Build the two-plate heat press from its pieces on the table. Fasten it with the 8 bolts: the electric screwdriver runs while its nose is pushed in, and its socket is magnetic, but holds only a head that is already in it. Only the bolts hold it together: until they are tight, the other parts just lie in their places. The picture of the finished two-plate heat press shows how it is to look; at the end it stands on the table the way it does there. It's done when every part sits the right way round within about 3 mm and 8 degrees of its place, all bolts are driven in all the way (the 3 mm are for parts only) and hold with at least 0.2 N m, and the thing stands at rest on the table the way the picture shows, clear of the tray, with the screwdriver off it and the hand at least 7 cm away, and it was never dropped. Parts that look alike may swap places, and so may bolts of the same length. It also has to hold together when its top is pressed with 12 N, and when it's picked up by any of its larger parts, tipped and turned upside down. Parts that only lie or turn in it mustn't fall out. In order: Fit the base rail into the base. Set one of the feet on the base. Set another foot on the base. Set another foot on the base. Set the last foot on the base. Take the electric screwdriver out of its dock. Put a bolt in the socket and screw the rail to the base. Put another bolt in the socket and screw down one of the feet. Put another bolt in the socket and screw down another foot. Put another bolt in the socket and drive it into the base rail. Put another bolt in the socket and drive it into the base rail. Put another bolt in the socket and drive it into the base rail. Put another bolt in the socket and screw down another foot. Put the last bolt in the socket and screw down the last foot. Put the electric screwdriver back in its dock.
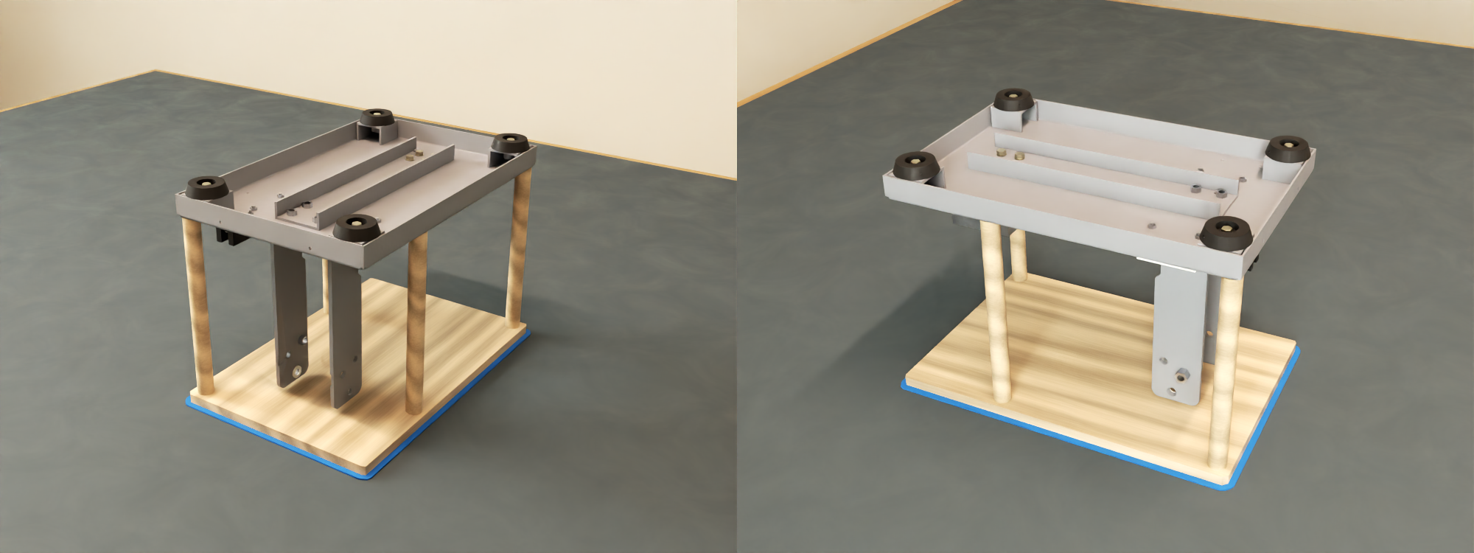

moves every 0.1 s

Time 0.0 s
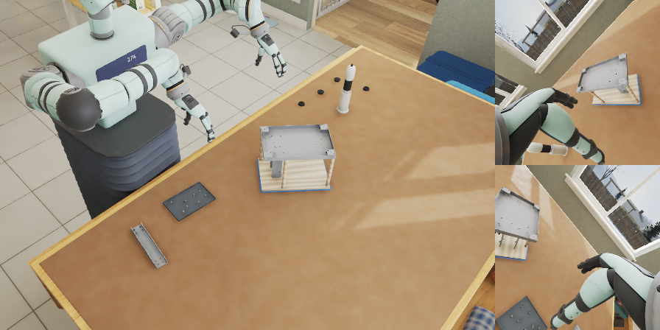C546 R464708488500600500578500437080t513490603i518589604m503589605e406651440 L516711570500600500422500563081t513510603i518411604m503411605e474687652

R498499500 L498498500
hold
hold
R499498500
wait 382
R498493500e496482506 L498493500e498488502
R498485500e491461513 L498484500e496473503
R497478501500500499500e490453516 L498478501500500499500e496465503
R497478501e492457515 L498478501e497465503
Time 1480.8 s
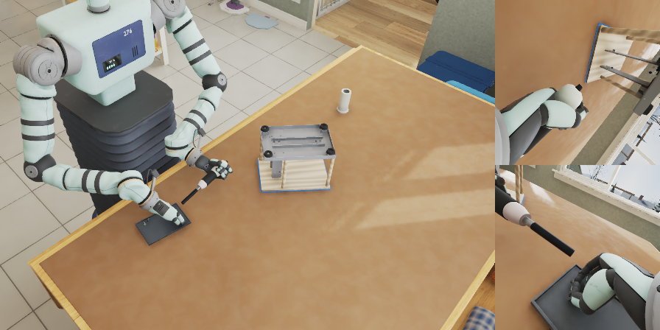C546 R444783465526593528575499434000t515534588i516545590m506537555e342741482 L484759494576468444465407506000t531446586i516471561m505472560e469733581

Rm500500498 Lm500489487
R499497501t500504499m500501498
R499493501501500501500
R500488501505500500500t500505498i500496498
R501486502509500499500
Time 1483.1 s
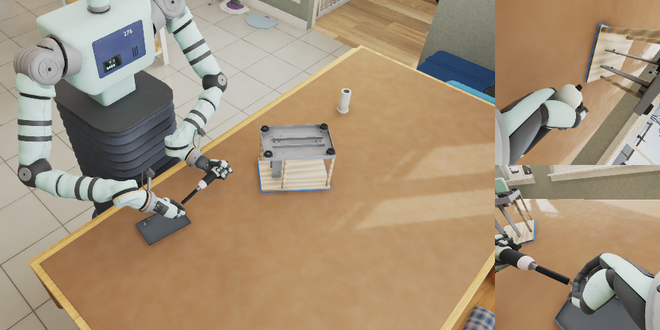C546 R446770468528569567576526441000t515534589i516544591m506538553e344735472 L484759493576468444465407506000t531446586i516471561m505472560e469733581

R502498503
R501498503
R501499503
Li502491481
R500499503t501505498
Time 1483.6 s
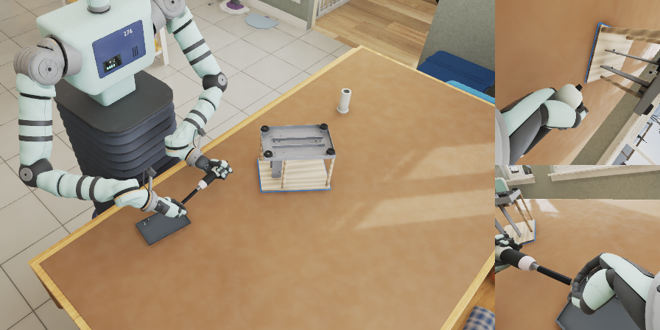C546 R447771469528569567576526441000t515534589i516544591m506538553e345735472 L484759493576468444465407506000t531446586i517471561m505472560e469733581

R500500503
R500499502497499502500
R500498501494498504500
R500497502491496507500
R500497502489496509500
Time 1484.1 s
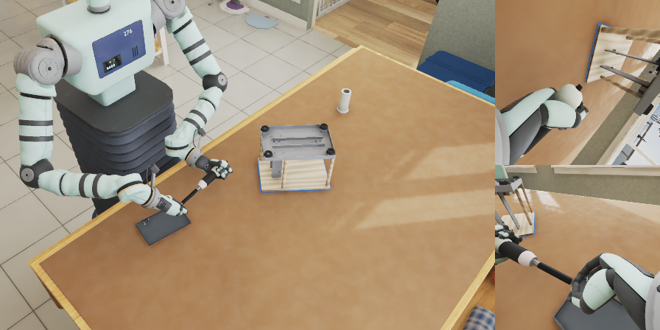C546 R447771469520577560577526441000t515534590i516545591m506538553e346734470 L484759493576468444465407506000t531446586i517471561m505472560e469733581

R501496501488496509500
R501496501490497508500
R500497501494498505500
Lm499489487
R499498502497500498500
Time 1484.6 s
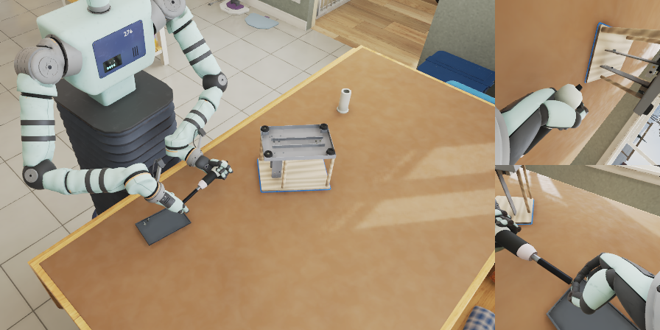C546 R447770469511585551576526441000t515534590i516545591m506538553e350732467 L484759493576468444465407506000t531446586i517471561m504472560e469733581

R499497502494501494500
R500498502491502491500 Lm500489487
R499499503489502489500
R499498503489503488500
R499498502489503487500t502505497
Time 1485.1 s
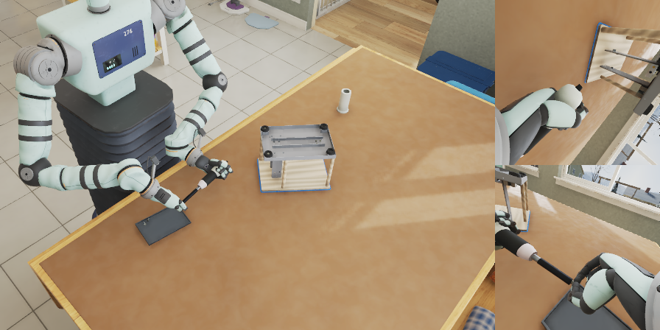C546 R447770469529589534576500435000t515534590i516545591m506538553e343736474 L484759494576468444465407506000t531446586i517471561m504472560e469733581

R499499502488503487500
R499499502488503488500
R500498502488503488500 Lm501489487
R500498502488503487500 Li501491481
R499499502489503487500
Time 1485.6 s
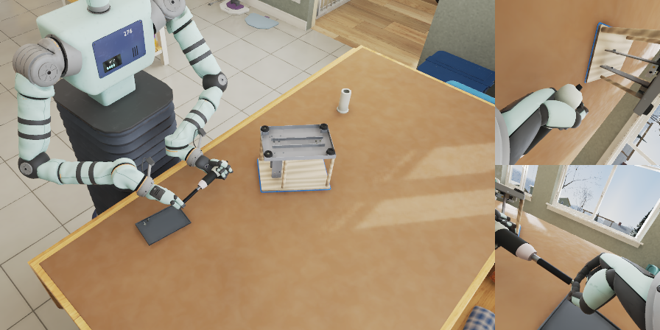C546 R447770468550585513569469435000t515534589i516544591m506538553e336742487 L484759494576468444465407507000t531446586i517471561m505472560e469733581

R499499503489502488500
R499500503488503488500
R500499502488503487500
R500500502488503488500
R499499502488503488500
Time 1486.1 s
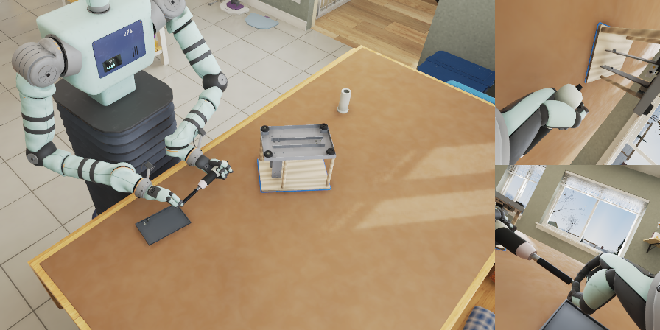C546 R447770468568573493556441442000t515534589i516544591m506538553e334747504 L484759494576468444465407507000t531446586i516471561m505472560e469733581

R500499503491504495500
R500499503496505504500
R501498502501503510500 Lm500489487
R501497501507500512500
R501497501510498512500
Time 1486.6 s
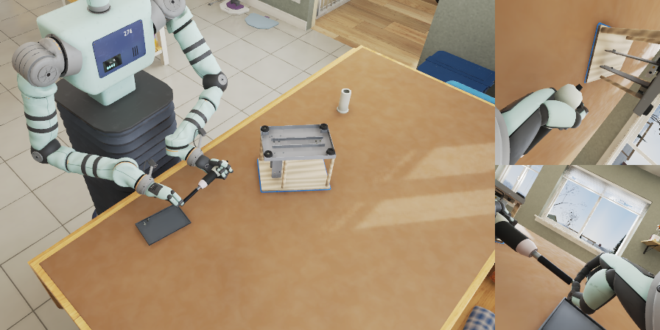C546 R447770468559580491560448439000t515534589i516544590m506538553e336748508 L484759494576468444465407507000t531446586i516471561m505472560e469733581

R501498501511497513500
R501498501511497513500
R501497501511497513500
R501497501511497513500
R501497501512498513500t502504498i500498500
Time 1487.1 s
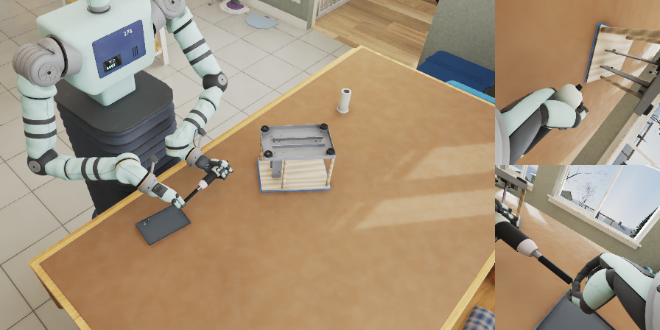C546 R447770468539591511572477435000t515535589i516543589m506538553e340745493 L484759494576468443465407506000t531446586i516471561m505472560e469733581

R501498501512498513500t500503499m500500501
R501498501511497513500i500498500 Lm499489486
R501498501511497513500t501504498i501497499
R501498501511497513500t501505498
R502498501511497513500i501496498
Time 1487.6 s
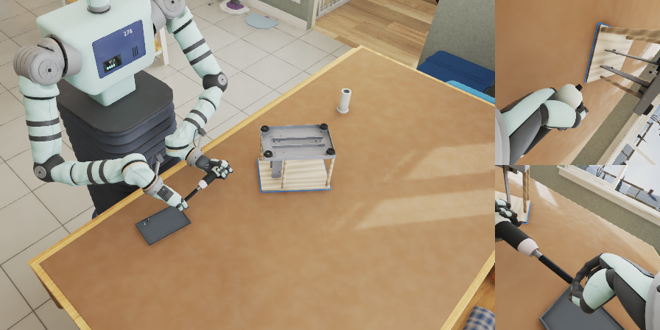C546 R447770469516593532577509437000t515535590i517542590m506538554e349742483 L484759494576468444465407506000t531446586i516471561m504472559e469733581

R502497501511497513500m500500499 Lm500489487
R501497501509498510500t500503499i499498500m500499500
R500497501506498507500m500499501
R500497501i500497499m500499502
Rt501505497i501496498
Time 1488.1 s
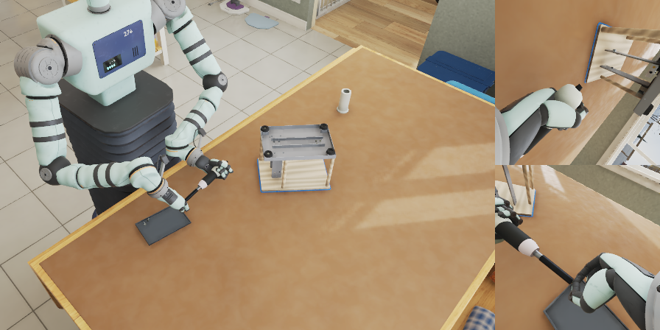C546 R447770469502590543577526441000t514535590i516542591m506537555e356739478 L484759494576468444465406507000t531446586i516471561m504472559e469733581

Lm501489487
Rt501506497m500501499
Rt500504498i500497498m500501500
R500497501m500500501
hold
Rt501505498i501496498
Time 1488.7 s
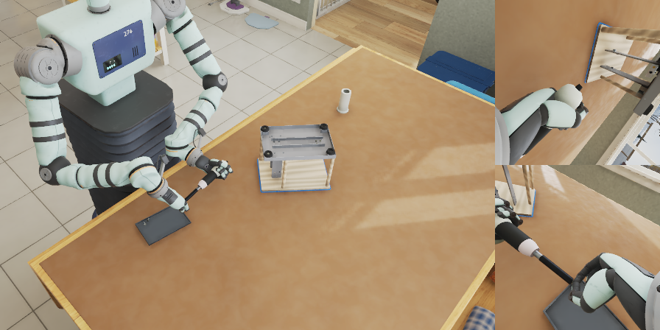C546 R447770469502590543577526441000t514536590i516542591m506537555e356739477 L484759493576468444465406507000t531446586i516471561m505472559e469733581

Rt501505497 Lm500489487
Rt501506497i501495497m500500499
R500499502t501505497i501496497
Rt501502498i500499498m500500501 Lt497491494
R500499501t500496499i499504500m500500505
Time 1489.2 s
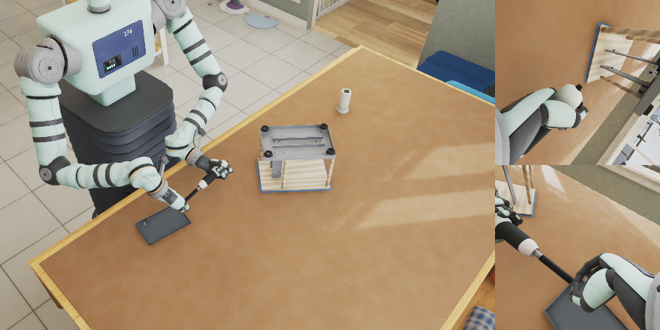C546 R447770469502590543577526441000t515536590i517543591m506537555e356739477 L484759494576468444465406507000t531446586i516471561m505472559e469733581

R498499499t500492500i499508500
R495499496i499508501m499500505 L499497501
R493501491i499506501m500500502 L497495501e502498497
R493502486m500500503 L495493501
R496503483 L492489501
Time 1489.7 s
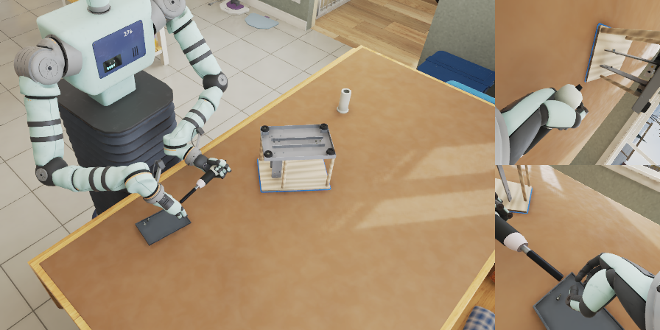C546 R444771464502590543577526441003t515528590i515551592m506537562e354739476 L483757493576468444465407506000t530446586i516471561m505472559e469733581

R500504483 L489485501
R501505483 L487483501
R501504484 L487484501
R501503487 L490487502
R501501491 L493490502
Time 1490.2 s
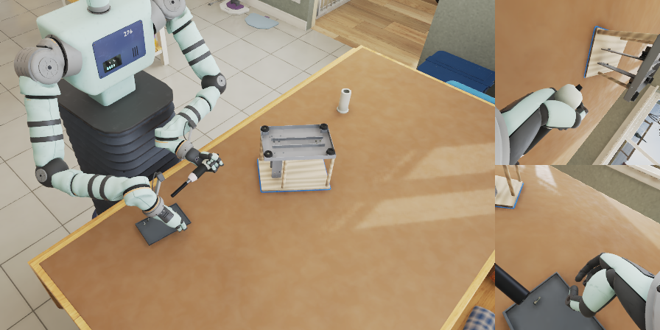C546 R445774455502590543577526442003t515528590i515551592m506537563e356736473 L477751494576468444465406506000t530446586i516471561m505472559e468733580

L496494501
hold
hold
Lt498491494
Lm500489488
Li502491481
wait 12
Lm500489487
hold
hold
hold
hold
Lt498491494
hold
hold
hold
hold
hold
hold
hold
Li501491481
hold
hold
hold
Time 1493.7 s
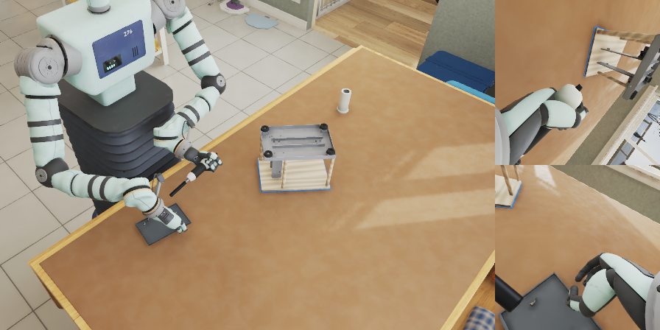C546 R445774454502590543577526441003t515528590i515551592m506537563e356736473 L476750494576468444465407506000t531446586i517471561m504472560e468733580

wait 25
Li502491481
hold
hold
Lm501489487
hold
hold
hold
Lm500489487
hold
hold
hold
hold
hold
hold
hold
hold
Li501491481
hold
hold
Lm499489487
hold
hold
Lm500489487
hold
hold
hold
hold
Lm501489487
hold
hold
hold
hold
hold
hold
hold
hold
hold
hold
hold
Lm500489487
hold
hold
L502496504e505497501
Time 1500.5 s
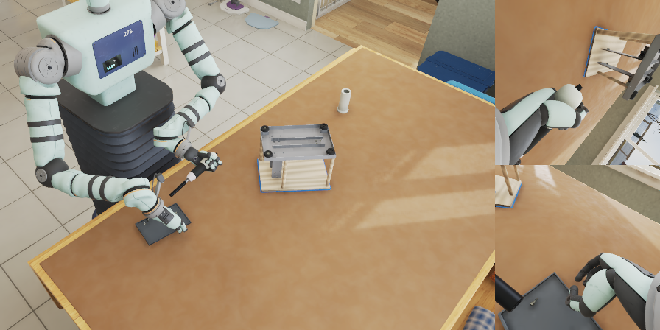C546 R445774454502590543577526441003t515528590i515551592m506537563e356736473 L476750494576468444465407506000t531446586i516471561m505472560e468733580

L505493507
L510490513
L515486519
R497498506 L517484521e518494519
R494496511 L517484521
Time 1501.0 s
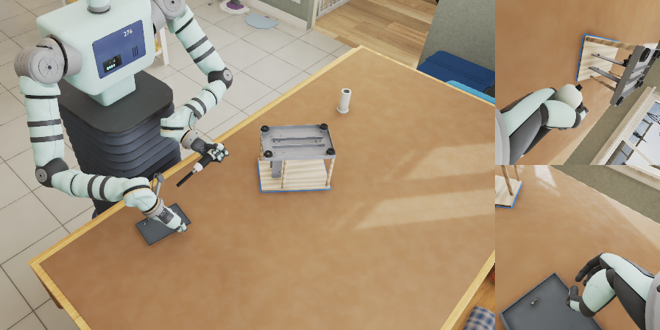C546 R445774455502590543577526441003t515528590i515551592m506537563e355736473 L482745501576468443465406506000t531446586i516471560m505472560e475731587

R493496514 L513486517
R493496514 L508490511
R495497509 L504494505
hold
Li502491481
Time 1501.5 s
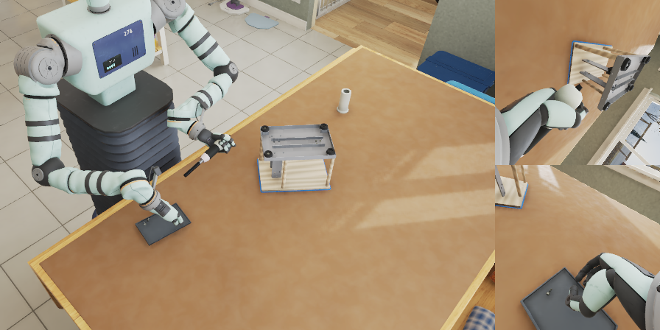C546 R442773460502590543577526441003t515528590i515551592m506537563e352738475 L487741506576468444465406506000t531446586i516471560m505472560e479730592

hold
R499498501
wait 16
Li501491481
hold
Lt497491494
hold
hold
Lm499489486
hold
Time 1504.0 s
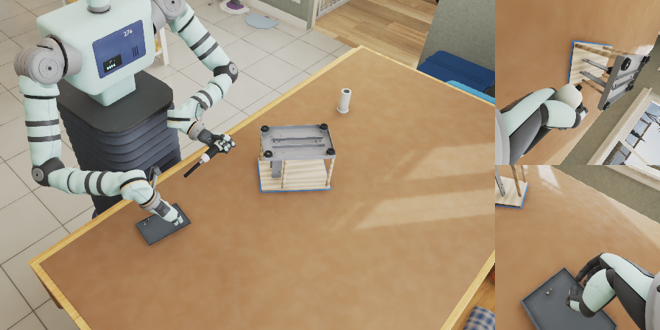C546 R442773460502590543577526441003t515528590i515551592m506537563e352738475 L487741506576468444465407506000t530445586i516471560m504472560e478730592

hold
Lm500489487
hold
hold
Lm501489487
hold
hold
hold
hold
hold
hold
hold
Lt498491494
Li502491481
hold
hold
hold
Lt498491494
hold
hold
Lm500489488
hold
hold
hold
hold
hold
hold
hold
Lt498491494
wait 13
Li501491481
hold
hold
hold
hold
hold
R500498501500497499500 Lm500489487
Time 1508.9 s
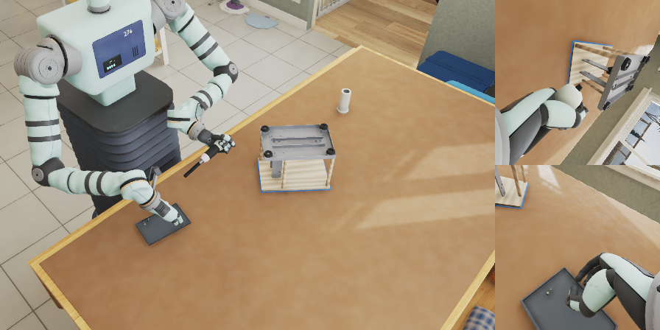C546 R442773460502590543577526441003t515528590i515551592m506537563e352738475 L487741506576468444465407506000t531445585i516471560m505472560e478730592

R501498502500492498500
R501498502500488497500
R501497502501485496500
R502497503501484495500
R501497503501483495500
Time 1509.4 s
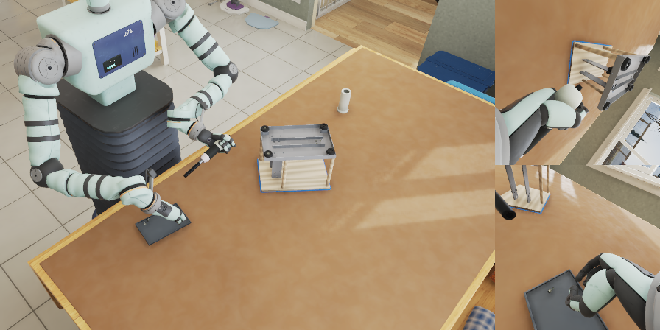C546 R443773461498590544588522458003t515528590i515551592m506537563e352736472 L487741506576468444465407506000t531445585i516471560m504472560e478730592

R501497503501483495500
R502497503501483496500
R502497503501483496500
R501497503501483495500
R501497503501483495500
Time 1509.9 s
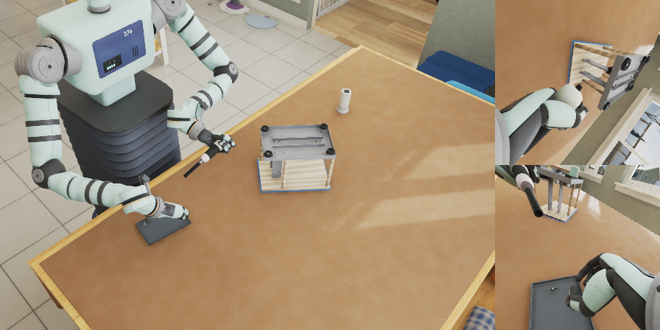C546 R444772462491590543599513493003t515528590i515551592m506537563e356733469 L487741506576468444465407506000t531445585i516471560m504472560e478730592

R501497504501484496500
R502497504501484496500
R502497503501483495500
R502497503500483495500
R501497503500483496500
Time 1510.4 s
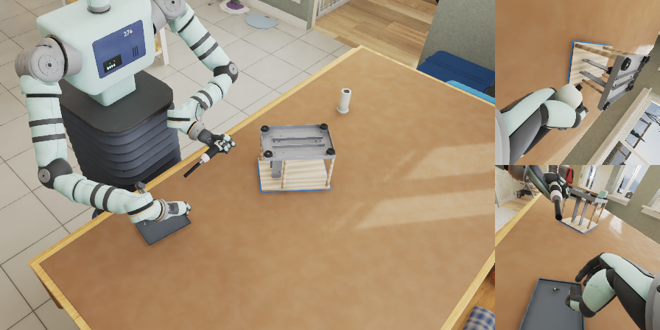C546 R445771463486590541597504525003t515528590i515551592m506537563e362731467 L487741506576468444465407506000t531445585i516471560m504472560e478730592

R501497503501483496500
R502497503501483495500
R502497503501483495500
R502497504501483496500
R501497504500483496500
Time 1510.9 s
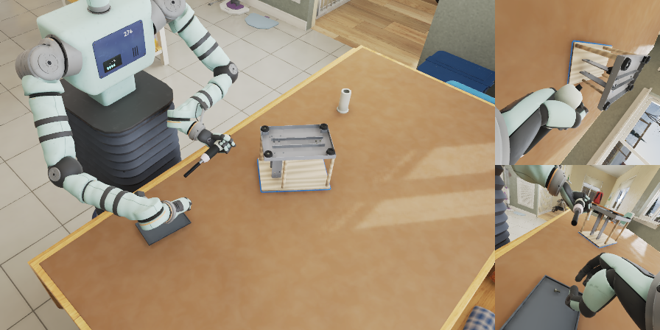C546 R446771464481591537584495555003t515528590i515551592m506537563e371727465 L487741506576468444465407506000t531445585i516471560m504472560e478730592

R501497503500483496500
R501498504501484496500
R501499504501484495500
R501503503500487496500
R500507502500493499500
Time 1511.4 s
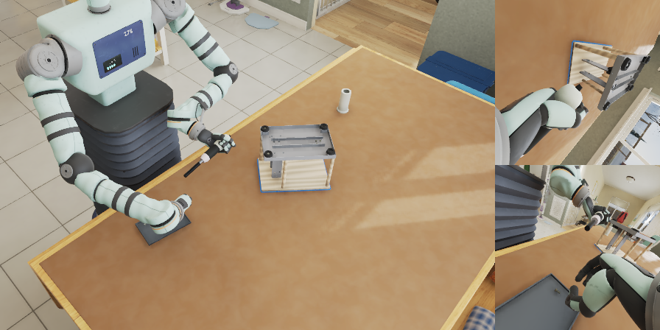C546 R446772466478592532563488576003t515528590i515551592m506537563e380724465 L487741506576468444465407506000t531445585i516471560m504472560e478730592

R499507502
Li502491481
hold
hold
Lm501489487
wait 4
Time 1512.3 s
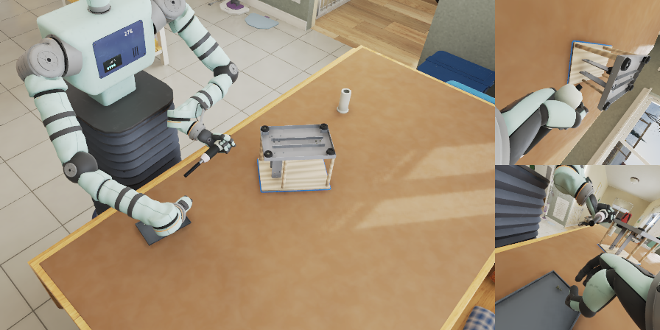C546 R446774466477592532562488578003t515528590i515551592m506537563e381724466 L487741506576468444465407506000t531445585i517471560m505472560e478730592

Lm500489487
hold
hold
hold
hold
hold
Li501491481
hold
hold
Lm499489487
hold
hold
hold
hold
hold
Lm501489487
Lt497491495
hold
hold
hold
hold
hold
hold
hold
hold
hold
hold
hold
hold
Lt498490493
hold
hold
hold
Lt498491494
Lm500489487
hold
hold
hold
hold
hold
hold
hold
Li502491481
hold
hold
hold
Lt498491494
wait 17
Li501491481
hold
hold
hold
hold
L501497503
L504494507
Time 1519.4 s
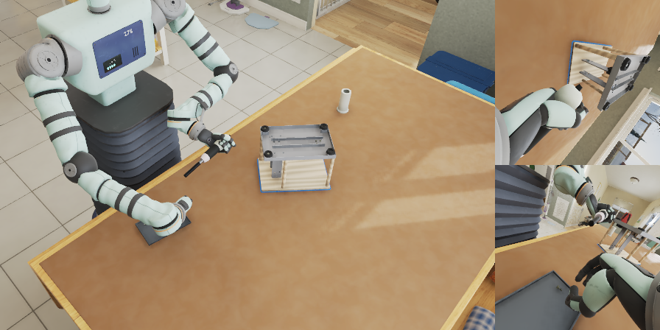C546 R446774466477592532562488578003t515528590i515551592m506537563e381724466 L487741506576468444465407506000t531446586i516471560m505472560e479730592

L510489514e512492512
L518482522
L521475525502500498500
L518468522506501493500e520481519
L513464515509502489500
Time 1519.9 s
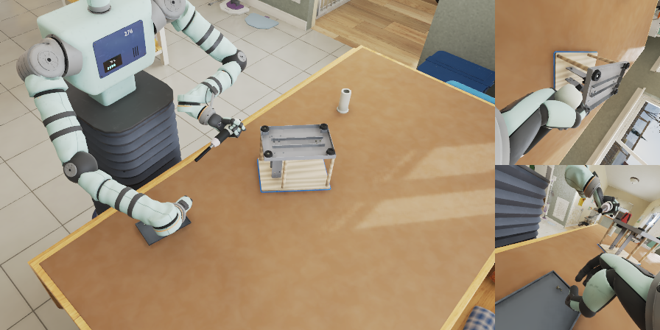C546 R446774466477592532562488578003t515528590i515551592m506537563e381724466 L495730516574467441461408503000t531446586i516471560m505472560e487723603

L506465506511503487500
R499499500 L502467500511503487500e512484496
L500468499511502487500
L500468499512502486500
L500468499512503486500
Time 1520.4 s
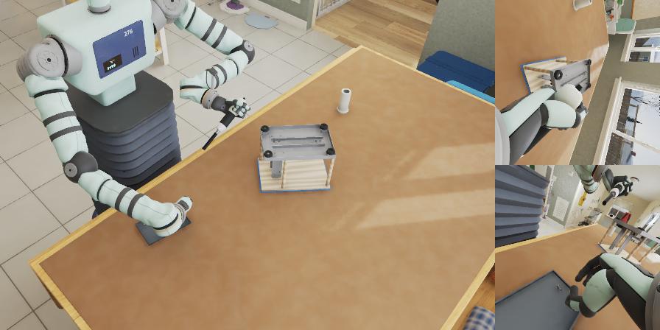C546 R446774466477592532562488578003t515528590i515551592m506537563e381724466 L497713517561464430439422486000t531446586i516471560m505472560e494714602

L500469500511503487500e511482496
L500468500511503487500
L499467499511503487500
L499467499511503487500
L499469498512503487500e510477498
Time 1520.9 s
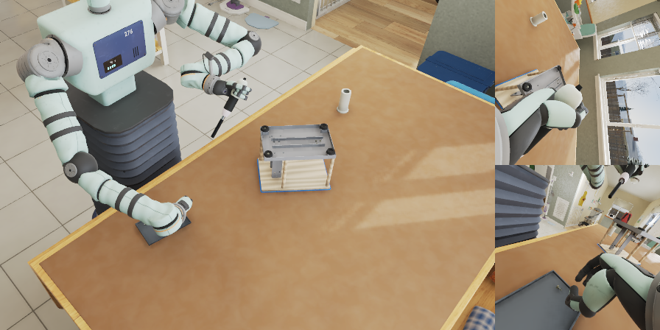C546 R446774466477592532562488578003t515528590i515551592m506537563e381724466 L497696516548467418421444476000t531446586i516471560m505472560e499704601

L499472496512503486500
L499478491511503486500
L498485484511503487500
L498491477512503487500
L497495473512503487500e501489482
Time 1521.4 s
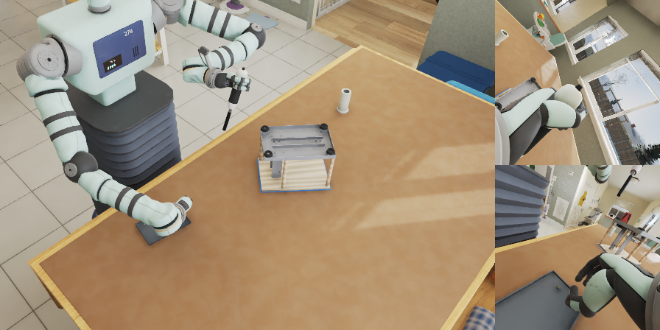C546 R446774466477592532562489578003t515528590i515551592m506537563e381724466 L497687508536476410408473471000t531446586i516471560m505472560e502696597

L496497472512503487500
L496497472512503487500
L496498475511503488500
L497500482509503491500
L498500489506502495500
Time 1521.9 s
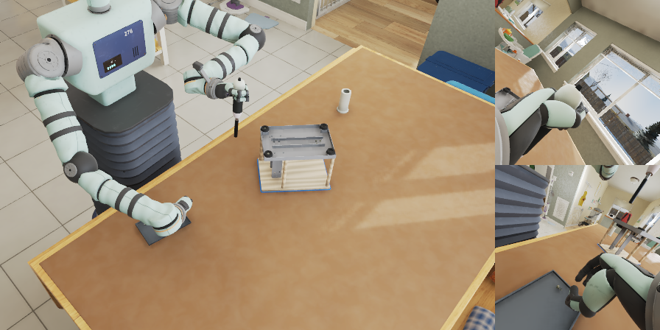C546 R446774466477592532562488578003t515528590i515551592m506537563e381724466 L495687494528487405404499472000t531446586i516471560m505472560e502692587

L499499496503501498500
hold
hold
Li502491481
L499499501501500500500
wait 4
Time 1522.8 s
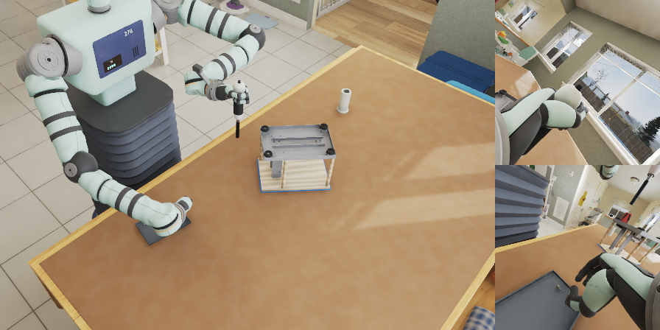C546 R446774466477592532562488578003t515528590i515551592m506537563e381724466 L495688492526490404404503474000t531446586i517471560m505472560e502691587

R498499502498500499500t500501500i500499500
R497501503495501496500
R495503505492502494500t500502500e483514506
R494505507489502493500t500504498i500496498m500500499 L498497501
R493506508487502492500t501508496i502493496m500500497
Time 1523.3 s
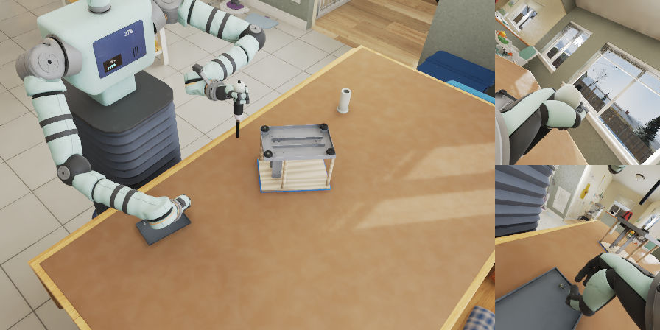C546 R445776467485597521563493577001t515530590i515550592m506537563e373729468 L495688492526490404404503474000t531446586i517471560m505472560e502691587

R493506508487502491500t501512493i502489493
R493506508488502491500t501511495i502491495m500500497
R494505507489502492500t502510495i502491496m500500497
R495503505492501494500t501509496i501492497 Li501491481
Rt501508496i501493497m500500497
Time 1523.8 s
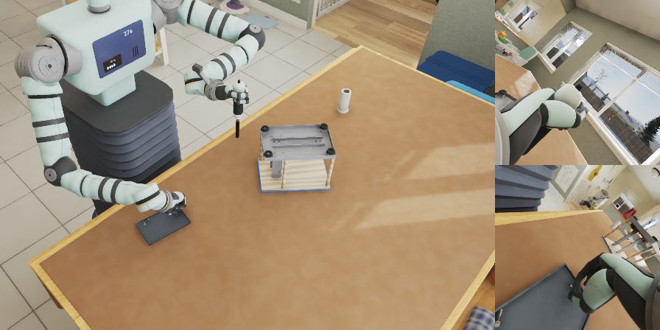C546 R442780470500600500565500576000t515536588i516544589m506537558e361736474 L495688492526490404404503474000t531446586i517471560m505472560e502691587

R499499502t499496502i499503503m500500505
Rt499496502m500500505
hold
hold
hold
hold
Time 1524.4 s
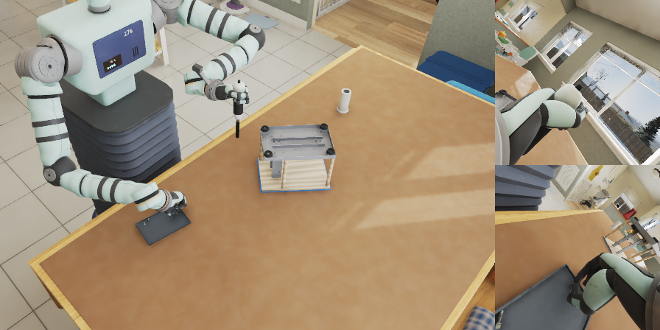C546 R442780470500600500565500576000t514532590i515547592m506537562e361737474 L495688492526490404404503474000t531446586i516471560m505472560e502691587

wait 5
R499500501
R500502501
R500503501
R499504500
R498503500499501500500
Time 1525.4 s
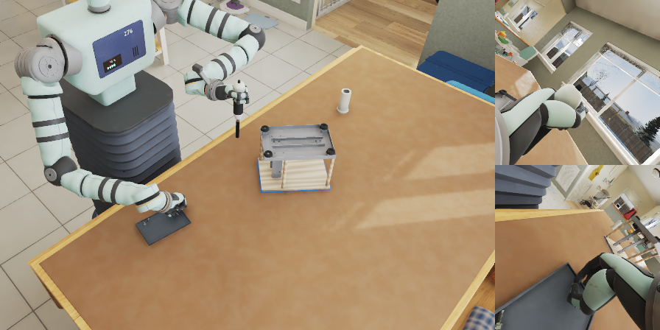C546 R442782470500600500565500576000t514532590i515547592m506537562e361737475 L495688492526490404404503474000t531446586i516471560m505472560e502691587

R498502500
R496501498500500500500
R494500497
R494500496i500499499
R494499497
